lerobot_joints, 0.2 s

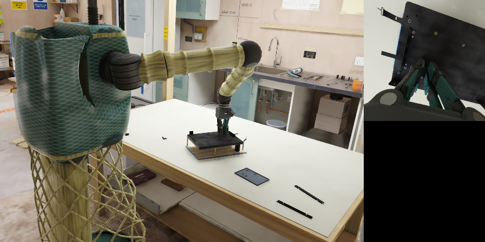R joints 102 32 47 94 99 55 -11, 771 -182 102, -1 -3 -100, -92 39 -1, 12. Torso joints 754. Base. Camera -678 -1275 800, 67 66 -34, 71 -70 4
{"j1.pos": 102.3, "j2.pos": 32.0, "j3.pos": 47.1, "j4.pos": 94.3, "j5.pos": 99.1, "j6.pos": 55.3, "j7.pos": -11.2, "grip.pos": 11, "t1.pos": 753.9, "forward.pos": 0.0, "left.pos": 0.0, "turn_left.pos": 0.0}

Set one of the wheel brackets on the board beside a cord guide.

{"j1.pos": 103.2, "j2.pos": 32.7, "j3.pos": 47.1, "j4.pos": 95.1, "j5.pos": 99.4, "j6.pos": 55.9, "j7.pos": -11.6, "grip.pos": 11, "t1.pos": 753.9, "forward.pos": 0.0, "left.pos": 0.0, "turn_left.pos": 0.0}
